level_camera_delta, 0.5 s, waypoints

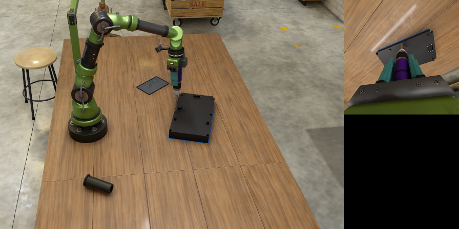R 47 937 1465, 5 100 -3, 37 1 93, 38. Camera 1902, 2 61 79, 100 -3 0

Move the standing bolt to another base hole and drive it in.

R504500501500500500492
